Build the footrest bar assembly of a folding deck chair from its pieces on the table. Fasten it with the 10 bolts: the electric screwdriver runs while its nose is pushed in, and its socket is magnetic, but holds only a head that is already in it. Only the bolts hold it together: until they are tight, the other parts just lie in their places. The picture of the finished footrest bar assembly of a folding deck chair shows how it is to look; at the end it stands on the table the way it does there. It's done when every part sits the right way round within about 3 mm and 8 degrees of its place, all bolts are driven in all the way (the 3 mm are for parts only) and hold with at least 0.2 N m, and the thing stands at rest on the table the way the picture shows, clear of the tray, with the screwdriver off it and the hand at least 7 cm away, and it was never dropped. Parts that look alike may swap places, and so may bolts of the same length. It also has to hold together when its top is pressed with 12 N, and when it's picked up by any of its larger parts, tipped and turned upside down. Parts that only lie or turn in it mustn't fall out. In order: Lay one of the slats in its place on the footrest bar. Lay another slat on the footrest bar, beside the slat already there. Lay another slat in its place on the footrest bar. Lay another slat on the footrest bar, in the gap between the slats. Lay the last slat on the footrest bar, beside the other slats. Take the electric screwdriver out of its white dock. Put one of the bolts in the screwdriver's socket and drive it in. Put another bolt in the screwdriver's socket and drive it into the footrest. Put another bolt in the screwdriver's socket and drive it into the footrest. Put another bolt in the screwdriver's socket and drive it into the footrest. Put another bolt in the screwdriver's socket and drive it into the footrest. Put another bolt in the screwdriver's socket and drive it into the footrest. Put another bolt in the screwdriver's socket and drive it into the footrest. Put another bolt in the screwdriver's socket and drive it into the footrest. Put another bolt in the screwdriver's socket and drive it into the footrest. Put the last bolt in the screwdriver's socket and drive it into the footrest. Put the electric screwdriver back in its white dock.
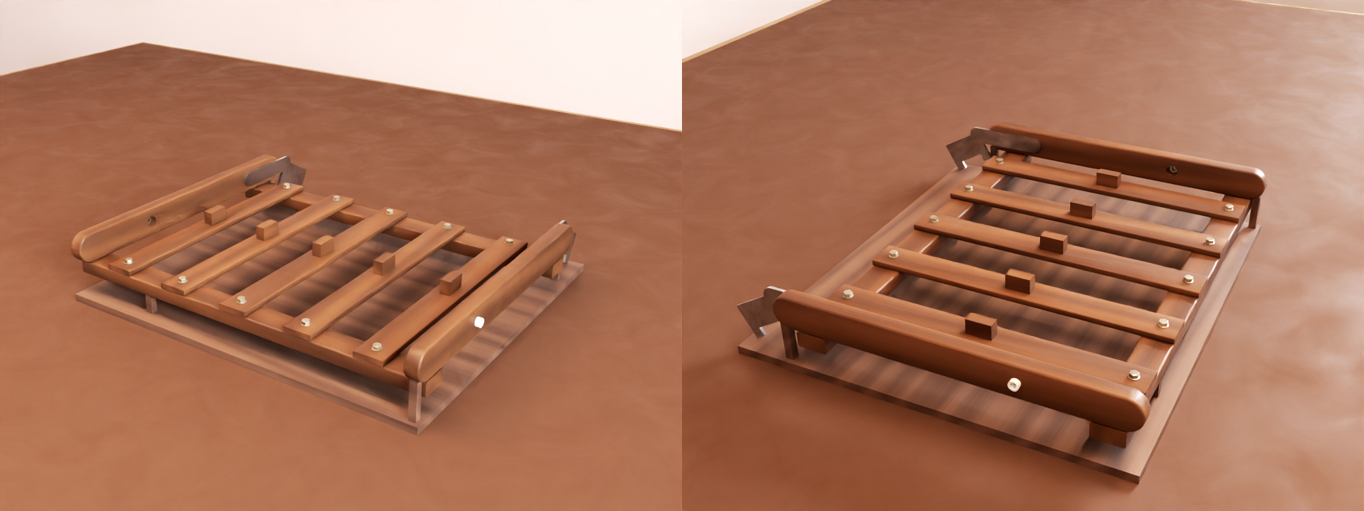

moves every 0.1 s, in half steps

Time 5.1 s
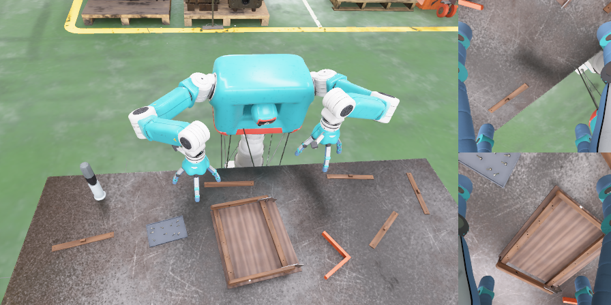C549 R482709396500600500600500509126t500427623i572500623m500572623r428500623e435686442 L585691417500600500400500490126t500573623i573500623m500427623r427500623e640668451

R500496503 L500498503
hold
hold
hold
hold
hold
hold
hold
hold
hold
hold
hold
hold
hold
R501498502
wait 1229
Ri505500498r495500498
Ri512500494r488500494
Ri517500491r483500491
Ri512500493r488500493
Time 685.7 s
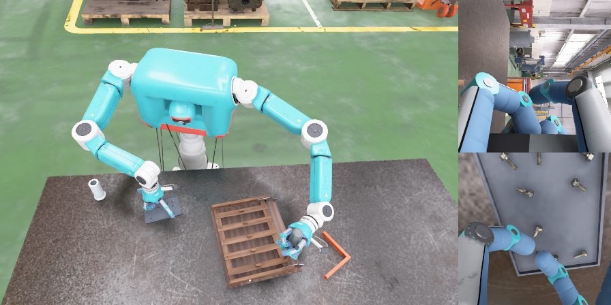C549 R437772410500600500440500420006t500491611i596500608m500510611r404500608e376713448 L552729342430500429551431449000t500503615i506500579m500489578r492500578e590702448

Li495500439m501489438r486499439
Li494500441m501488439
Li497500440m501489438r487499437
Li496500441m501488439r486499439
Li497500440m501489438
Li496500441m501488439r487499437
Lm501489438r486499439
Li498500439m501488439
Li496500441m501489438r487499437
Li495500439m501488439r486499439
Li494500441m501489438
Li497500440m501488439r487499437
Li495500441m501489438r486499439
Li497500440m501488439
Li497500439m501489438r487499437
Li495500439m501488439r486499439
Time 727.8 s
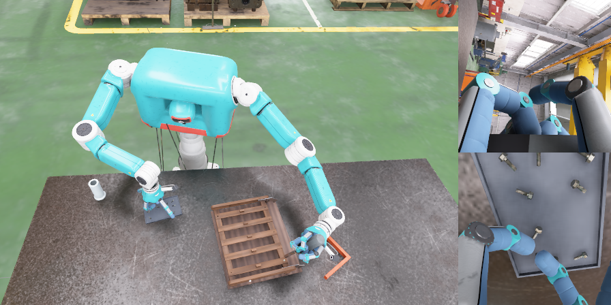C549 R437773410500600500440500420006t500491611i596500608m500510611r404500608e376713449 L564725339432484428570456444000t500503615i506500578m500489578r492500578e581725447

R503518500 Li498500440m501489439r487499438
R501518502 Li497500441m501488440r486499439
R501514502498498501500 Li495500440m501489439r487499438
R501508502 Li494500441m501489439r486499439
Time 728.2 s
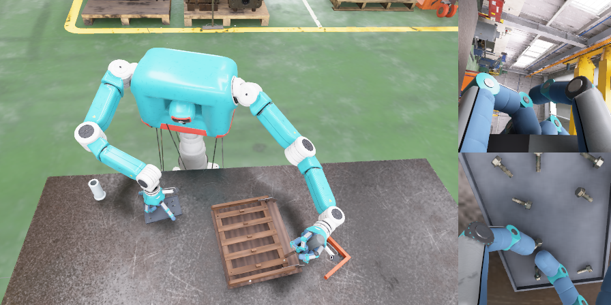C549 R437778410500600500440499420006t500491611i596500608m500510611r404500608e377715449 L564725339432484428570456444000t500503615i506500578m500489578r492500578e581725447

R501502502500500500500 Li497500440m501489439r487499438
R500502503 Li496500442m501488440r486499439
Rt500499500m500499500 Li498500440m501489439r487499438
Li496500442m501489439r486499439
Li495500440m501489439r487499438
Rt500499501m500500501 Li498500440m501489439r486499439
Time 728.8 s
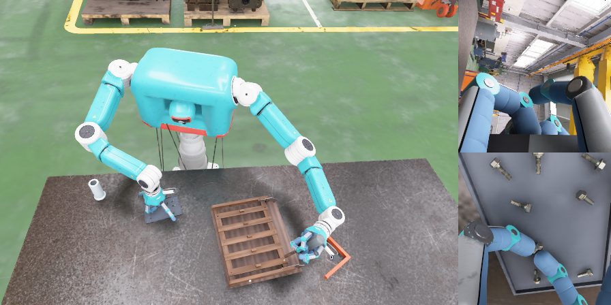C549 R438778410500600500440499420005t500491611i596500608m500509611r404500608e377715449 L564725339432484428570456444000t500503615i506500578m500489578r492500578e581725447

Li497500441m501488440r487499438
Rm500501501 Li495500440m501489439r486499439
Li494500441m501489439r487499438
Rt500499502 Li497500440m501489439r486499439
Rm500501502 Li496500442m501489439r487499438
Li498500440m501488440r486499439
Rt500500501m500500501 Li496500442m501488440r487499438
Rt500504501m500495501 Li495500440m501488440r486499439
Rm500495500 Li498500440m501488440r487499438
Rt500505500m500495500 Li497500441m501488440r486499439
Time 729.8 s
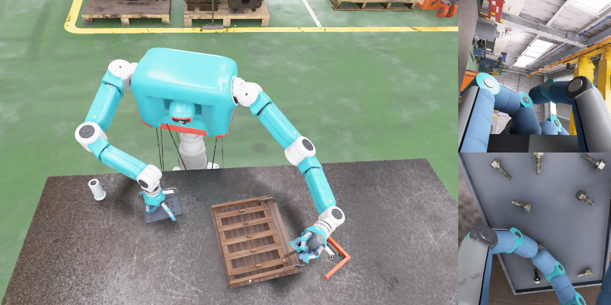C549 R438778410500600500440499420000t500494611i596500608m500506611r404500608e377715449 L564725339432484428570456444000t500503615i506500578m500489578r492500578e581725447

Rt500502498i499500501m500497497 Li495500440m501488440r487499438
Rt500502497i497500503m500495496r503500503 Li494500441m501488440r486499439
Ri495500504 Li497500440m501488440r487499438
Ri496500503r505500504 Li496500442m501488440r486499439
